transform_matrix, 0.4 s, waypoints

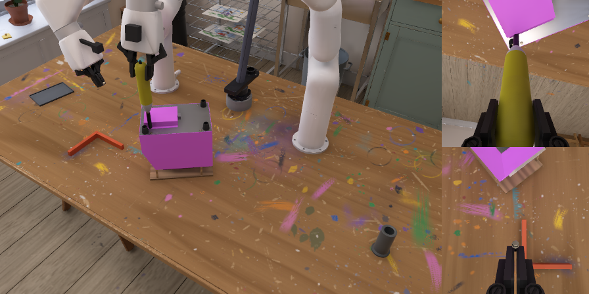R 425 -276 242, 0 54 -84, 100 0 0, 2. L 480 -19 390, 24 4 -97, -26 97 -3, 33. Camera 1132 648 928, -63 -41 -66, -55 84 1
right matrix: 0.005 1.000 0.000 0.425 0.842 -0.004 0.539 -0.276 0.539 -0.002 -0.842 0.242; gripper: 0.002
left matrix: -0.936 -0.257 0.240 0.480 -0.256 0.966 0.038 -0.019 -0.242 -0.026 -0.970 0.390; gripper: 0.033

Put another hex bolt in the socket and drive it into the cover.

right matrix: 0.005 1.000 0.001 0.425 0.842 -0.005 0.539 -0.276 0.539 -0.002 -0.842 0.241; gripper: 0.000
left matrix: -0.935 -0.258 0.242 0.479 -0.256 0.966 0.041 -0.018 -0.244 -0.023 -0.969 0.381; gripper: 0.000
